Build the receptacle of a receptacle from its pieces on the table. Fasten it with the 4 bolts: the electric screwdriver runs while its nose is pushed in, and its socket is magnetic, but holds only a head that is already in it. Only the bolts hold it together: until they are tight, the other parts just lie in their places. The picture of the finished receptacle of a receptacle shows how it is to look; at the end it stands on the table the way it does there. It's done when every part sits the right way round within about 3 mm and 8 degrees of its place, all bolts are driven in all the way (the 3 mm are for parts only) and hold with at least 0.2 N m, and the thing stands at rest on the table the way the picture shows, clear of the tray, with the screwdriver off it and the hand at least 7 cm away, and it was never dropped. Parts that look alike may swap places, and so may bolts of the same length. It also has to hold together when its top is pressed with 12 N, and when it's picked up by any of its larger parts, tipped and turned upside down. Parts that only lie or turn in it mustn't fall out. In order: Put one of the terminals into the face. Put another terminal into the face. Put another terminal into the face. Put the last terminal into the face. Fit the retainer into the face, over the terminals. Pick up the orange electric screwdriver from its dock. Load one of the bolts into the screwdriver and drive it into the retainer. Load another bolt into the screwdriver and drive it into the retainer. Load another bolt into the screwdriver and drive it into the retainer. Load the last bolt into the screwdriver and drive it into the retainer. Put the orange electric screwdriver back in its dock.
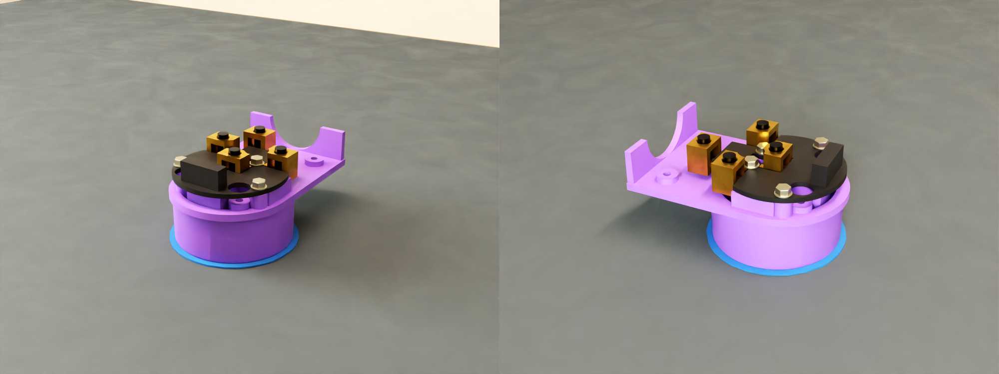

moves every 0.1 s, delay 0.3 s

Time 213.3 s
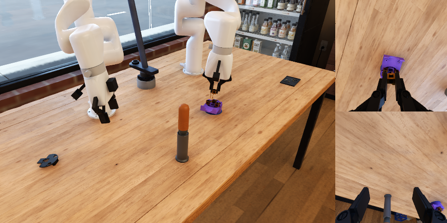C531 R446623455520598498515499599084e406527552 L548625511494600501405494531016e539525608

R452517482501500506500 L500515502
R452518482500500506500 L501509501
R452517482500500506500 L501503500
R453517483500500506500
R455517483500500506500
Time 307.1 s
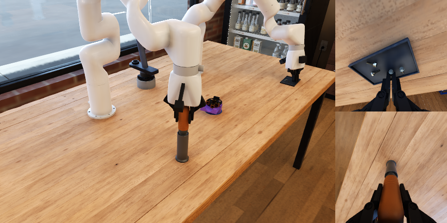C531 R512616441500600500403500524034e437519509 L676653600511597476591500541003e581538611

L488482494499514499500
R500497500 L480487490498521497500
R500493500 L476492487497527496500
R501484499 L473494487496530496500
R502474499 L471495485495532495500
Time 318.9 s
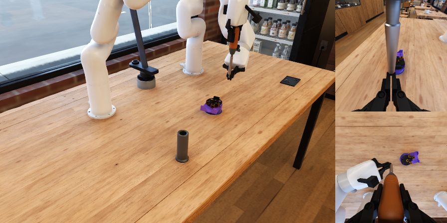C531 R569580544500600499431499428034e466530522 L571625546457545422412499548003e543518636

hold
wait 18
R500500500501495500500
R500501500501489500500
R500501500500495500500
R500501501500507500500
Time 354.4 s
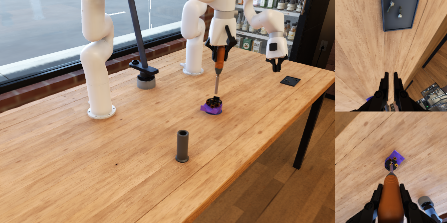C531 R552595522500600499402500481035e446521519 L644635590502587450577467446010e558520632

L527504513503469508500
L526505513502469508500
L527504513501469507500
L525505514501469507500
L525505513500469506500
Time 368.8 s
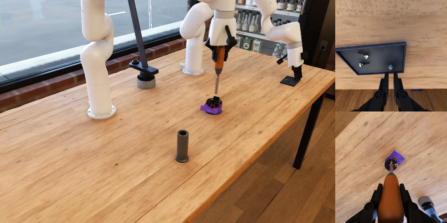C531 R552595522500600499402500481034e446521519 L681652605525593474571500570010e582536617

hold
L500500500500500499490
hold
L500500500500500500500
hold
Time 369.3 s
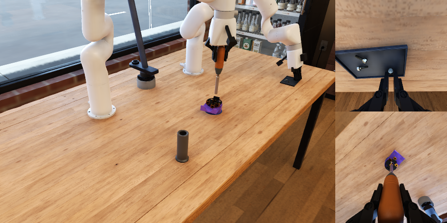C531 R552595522500600499402500481034e446521519 L681653605525593474571500570010e583537617

hold
hold
hold
hold
hold
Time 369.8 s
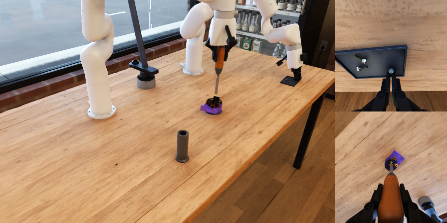C531 R552595522500600499402500481034e446521519 L682653605526593474571500570003e583537617

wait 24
L500498500
L500494500
L499487500
L498481500500502500500
L494480497501507499500
L488483492501514498500
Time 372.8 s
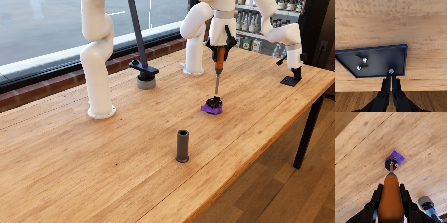C531 R552595522500600499402500481034e446521519 L682652605526593474571500570002e583536617

L481488488501522497500
L475492487501528497500
L471494485501532496500
L470497484501532494500
L471497486500532493500
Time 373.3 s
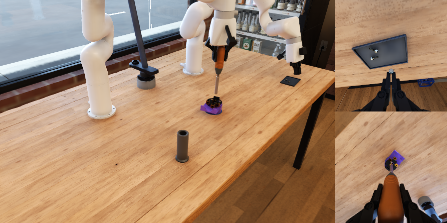C531 R552595522500600499402500481034e446521519 L677643602523593471583496556002e576531621

L471497485500532494500
L472495485499531493500
L472496485498532492500
L473496486498532491500
L473496485497531491500
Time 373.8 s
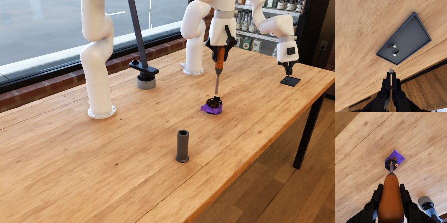C531 R552595522500600499402500481034e446521519 L661641594514591462599485500002e569525626

L471497485496531491500
L471497486496531490500
L471496484495530489500
L471496484495530489500
L471497485494529489500
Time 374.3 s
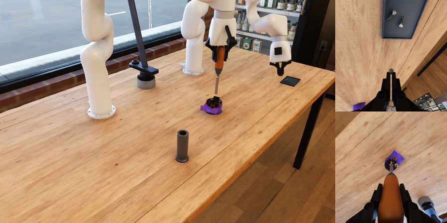C531 R552595522500600499402500481034e446521519 L646639586504588453579469448002e563522629

L471497485493530488500
L472498486493529487500
L471497486492529487500
L470496486491528487500
L470496485491528486500
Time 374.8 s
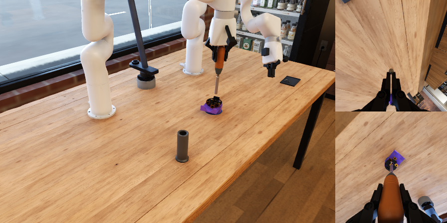C531 R552595522500600499402500481034e446521519 L631637578494583445533450420002e556520632

L470497483490528485500
L470497484489527485500
L471496485489527485500
L472495484488527484500
R502497502500499500500 L473496485488525484500
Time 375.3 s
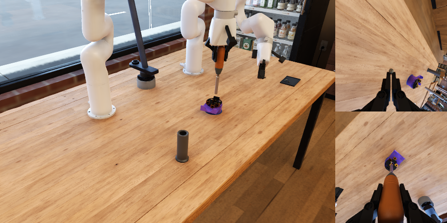C531 R552595522500600499402500481034e446521519 L615636570484577438476436427002e551519633

R504493505500498500500 L472497485487525483500
R508488511500496500500 L472496485487524483500
R513482518500494500500 L470496485486524483500
R517477525501491500500 L470496486485524483500
R520473529501490500500 L471496486485523482500
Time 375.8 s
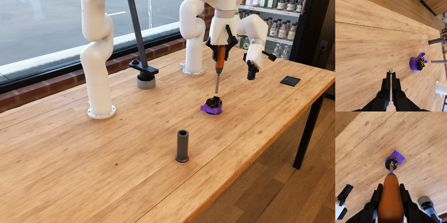C531 R553593523500600499402500480034e446521519 L600634562475569432430439464002e547518634

R521475529500490500500 L471497486484522482500
R521481527500492500500 L471497485483522482500
R519490523500494499500 L473496486483521482500
R516497517500497499500 L475496487484519483500
R511501513e514509499 L480497489487515486500
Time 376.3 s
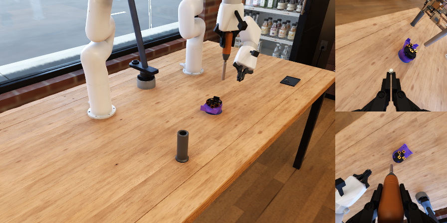C531 R562582535500600500406500465035e456525520 L585632554466560428408463513002e544518635

R508501508 L486499492491510490500
R505500502 L493500496495505495500
L496500499498502498500
R500500501500499500500
hold
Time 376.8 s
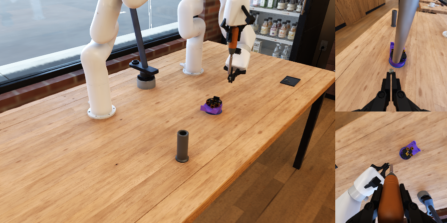C531 R569581544501600500408501460034e465530521 L573630548459552425411497546002e543518634

hold
L501500500
hold
hold
hold
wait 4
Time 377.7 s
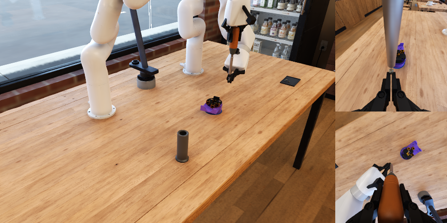C531 R570581544501600500409501459034e466530521 L572630548459551425412499548002e543518634

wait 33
L499498500
L499496499
L499493499
L499491499
L499491499
L499493499
L501495500
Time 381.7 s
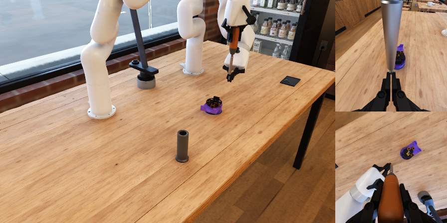C531 R570581544501600500409501459034e466530521 L572628547459551425412499548002e542518635

L501497500
L501497500
hold
hold
hold
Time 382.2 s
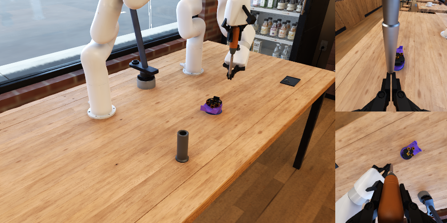C531 R570580544501600500409501459034e466530521 L572625547459552425412499548002e539517637

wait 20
L501499500
L502499499
hold
hold
L500500501
hold
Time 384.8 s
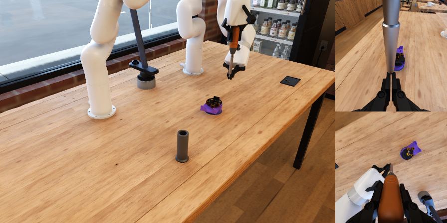C531 R570580544501600500409501459034e466530522 L572625547459552425412499548002e539517637

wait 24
L500500500500500500514
L500501500500500500507
hold
hold
hold
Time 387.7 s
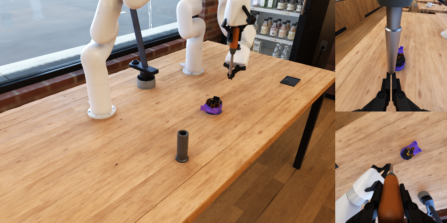C531 R570581544501600500409501459034e466530521 L572625547459551425412499548002e539517637

hold
hold
L501499502
L503497505
R497500499 L506494511
R493501497 L509491516
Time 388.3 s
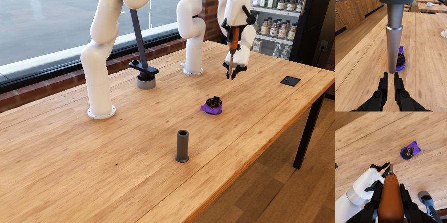C531 R570581544501600500409501459034e466530521 L572625547459551425412499548013e539517637

R487503493 L510491516
R480506488 L507493511
R474509484 L504496507
R471509483
R470508483
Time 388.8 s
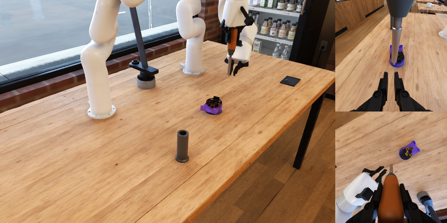C531 R567582543501600500409501459034e462528521 L576622553459551425412499548013e536517640

R470510484
R475514486
R482516491 L501500500
R489518494
R495519498
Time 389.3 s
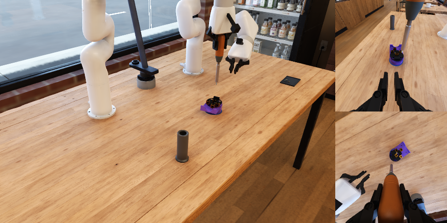C531 R552587534501600500409501459034e445520520 L577621555459551425412499548013e535517641

R499517500
R501512500
R501505500
R500501500
hold
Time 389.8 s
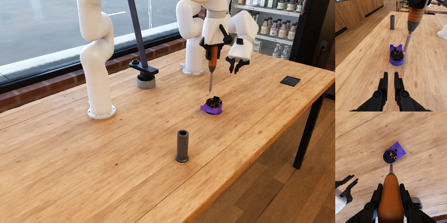C531 R547597532501600500409501459034e441519521 L577621555459551425412499548013e536517641

hold
hold
hold
hold
hold
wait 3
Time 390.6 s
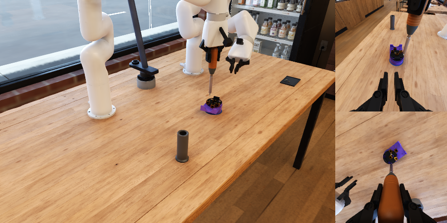C531 R547599532501600500409501459034e441519521 L577621555459551425412499548013e536517641

hold
hold
hold
hold
hold
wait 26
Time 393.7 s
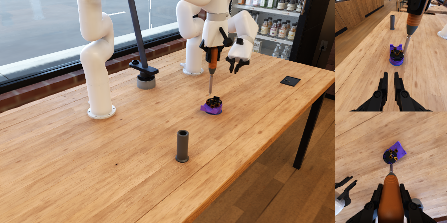C531 R547599532501600500409501459034e441519521 L577621555459551425412499548013e536517641

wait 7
R500500500
R500502500
R500505500
R500507500
R500506500
R500504500
R500503500
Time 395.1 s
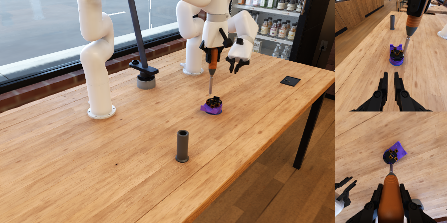C531 R547600532501600500409501459034e441519521 L577621555459551425412499548013e536517641

R500503500
hold
R500500500
hold
hold
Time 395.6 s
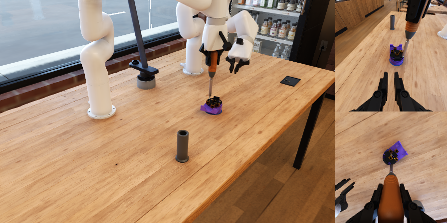C531 R547603532501600500409501459034e442520521 L577621555459551425412499548013e536517641

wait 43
R500500500
R500503500
R500505500
R500506500
R500506500
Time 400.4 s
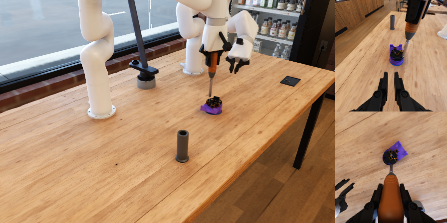C531 R547603532501600500409501459034e442520521 L577621555459551425412499548013e536517641

R500507500
R499508500
R499507500
hold
R499507500
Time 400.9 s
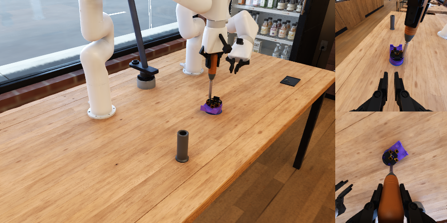C531 R547605532501600500409501459034e443520520 L577621555459551425412499548013e536517641

hold
hold
R499507500
R499508500
hold
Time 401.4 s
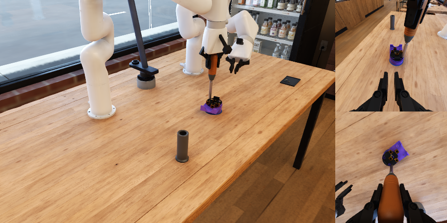C531 R547606532501600500409501459034e443520520 L577621555459551425412499548013e536517641

hold
R498507500
hold
hold
R499507500
